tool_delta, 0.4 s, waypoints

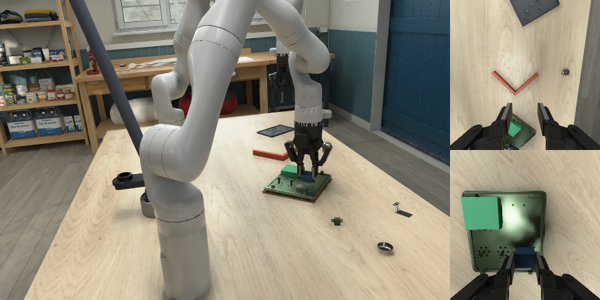R 207 432 975, 0 100 0, 85 0 -52, 31. L 204 284 1294, 0 100 0, 99 0 16, 41. Camera 1265, -2 34 94, 100 7 0

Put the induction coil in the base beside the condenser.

R500500502500500500491 L499500500500500500501
